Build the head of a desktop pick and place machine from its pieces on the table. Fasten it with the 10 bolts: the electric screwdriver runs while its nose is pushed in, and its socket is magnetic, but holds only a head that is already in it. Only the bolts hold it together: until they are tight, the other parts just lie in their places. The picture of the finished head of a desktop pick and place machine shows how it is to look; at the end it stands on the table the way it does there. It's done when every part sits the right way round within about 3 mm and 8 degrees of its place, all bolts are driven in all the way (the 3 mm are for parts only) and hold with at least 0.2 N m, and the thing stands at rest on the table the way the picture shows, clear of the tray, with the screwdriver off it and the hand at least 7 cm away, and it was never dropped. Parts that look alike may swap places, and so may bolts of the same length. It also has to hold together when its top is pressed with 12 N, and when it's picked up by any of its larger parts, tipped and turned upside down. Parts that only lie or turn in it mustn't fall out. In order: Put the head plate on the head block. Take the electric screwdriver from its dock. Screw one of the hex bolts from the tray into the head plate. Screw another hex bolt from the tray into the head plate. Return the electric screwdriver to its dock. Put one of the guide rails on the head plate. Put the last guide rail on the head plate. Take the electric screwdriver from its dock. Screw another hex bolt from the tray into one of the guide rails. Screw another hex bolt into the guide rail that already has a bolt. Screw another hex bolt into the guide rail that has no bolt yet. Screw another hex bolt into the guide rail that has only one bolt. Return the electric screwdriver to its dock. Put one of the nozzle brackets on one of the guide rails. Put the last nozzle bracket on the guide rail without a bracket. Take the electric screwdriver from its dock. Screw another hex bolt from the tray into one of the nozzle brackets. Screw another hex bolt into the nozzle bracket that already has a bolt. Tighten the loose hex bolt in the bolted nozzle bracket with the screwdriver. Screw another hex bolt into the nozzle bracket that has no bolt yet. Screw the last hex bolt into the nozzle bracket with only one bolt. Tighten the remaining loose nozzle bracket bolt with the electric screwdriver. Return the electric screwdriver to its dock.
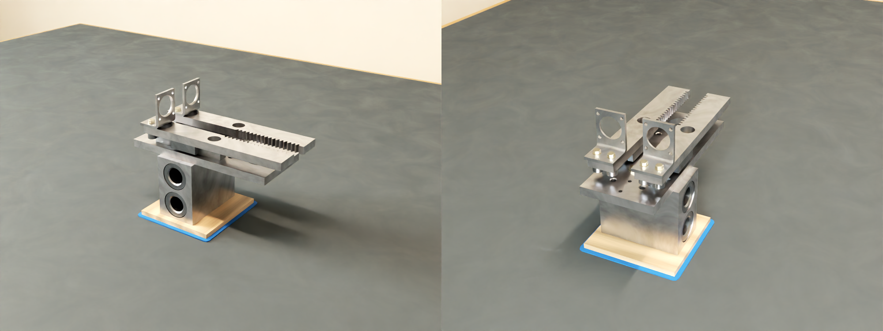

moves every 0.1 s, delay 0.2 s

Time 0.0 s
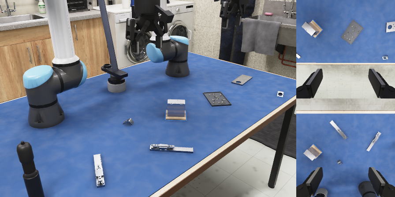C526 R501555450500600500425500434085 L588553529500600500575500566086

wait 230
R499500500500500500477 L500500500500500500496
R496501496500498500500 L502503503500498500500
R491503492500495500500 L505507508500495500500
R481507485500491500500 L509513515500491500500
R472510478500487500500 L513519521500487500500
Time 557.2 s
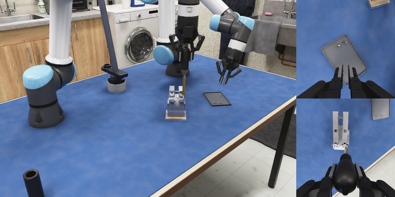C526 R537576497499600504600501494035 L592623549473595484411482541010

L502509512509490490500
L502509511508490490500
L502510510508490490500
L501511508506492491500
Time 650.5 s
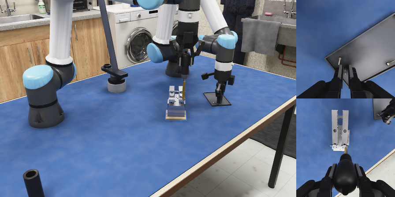C526 R537581497499600504600501494035 L586641535500600501547499588010

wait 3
L500500500500500500503
L500500500500500500503
L500500500500500500497
hold
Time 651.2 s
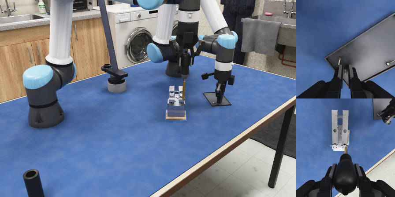C526 R537581497499600504600501494035 L586641535500600501547499588013

L500501500
hold
hold
L499501503
L498501506
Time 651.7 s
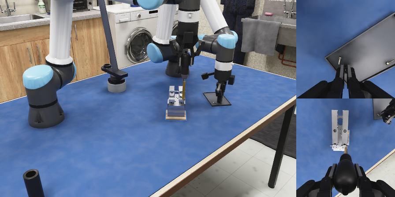C526 R537581497499600504600501494035 L586641534500600501547499588005

L498501507
L498502507
L498502505
L499502503501500500504
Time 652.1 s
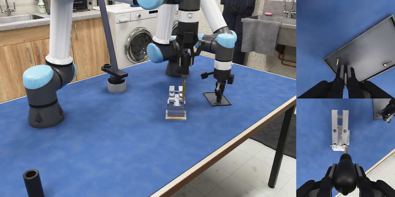C526 R537581497499600504600501494035 L586640537500600500547500588003

L499502501
hold
hold
hold
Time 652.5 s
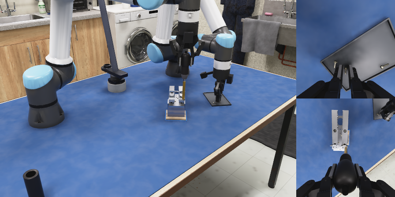C526 R537581497499600504600501494035 L585641538500600501547499588010

L502500499
L505500498
L506500497
L506501496
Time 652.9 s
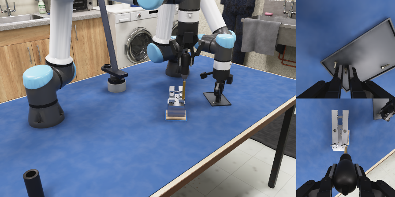C526 R537581497499600504600501494035 L586641537500600501547499588010

L504502498
L502503499
hold
L500501500
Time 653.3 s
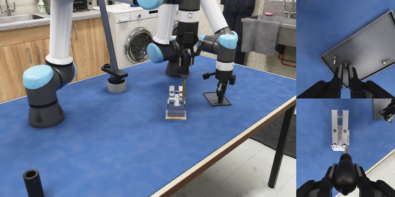C526 R537581497499600504600501494035 L588642536500600501547499588010

hold
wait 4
L500501500500500500497
hold
hold
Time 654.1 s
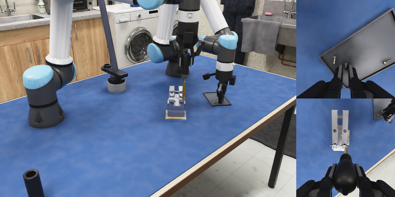C526 R537581497499600504600501494035 L588642536500600501547499588010

L500500500500500500497
hold
hold
hold
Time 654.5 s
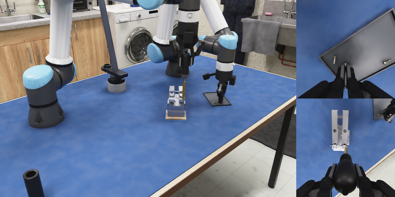C526 R537581497499600504600501494035 L588642536500600501547499588002

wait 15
R500500500 L500497500
R500497500 L500493500
R499492500 L500487500500500501500
R500484500 L500483499500499502500
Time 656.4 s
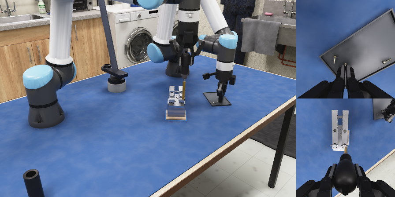C526 R537581497499600504600501494035 L588640536500600501547499588002

R500476500 L499482498502499505500
R501475501 L498484498503498509500
R503475502 L499484496503497513500
R506478504 L498485495504496516500
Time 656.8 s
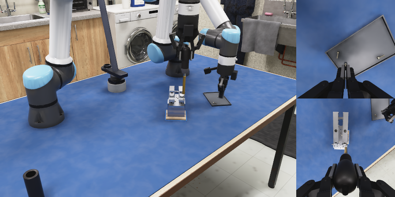C526 R537572497499600504600501494035 L588633535493600503545501589002

R514479509 L498486494505496517500
R522481514 L498486494505496517500
R528482518 L498486494505495518500
R532482520 L498486495505495518500
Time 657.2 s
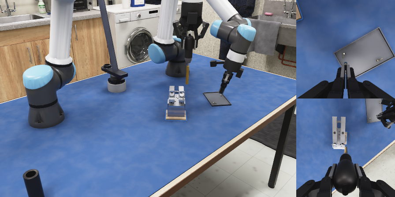C526 R543563501499600504600501494035 L587627533470595508539505592002

R534482522 L497486495505496518500
R534482522 L497485494505496518500
R533483522 L498486494505496517500
R533484521 L498487494505496517500
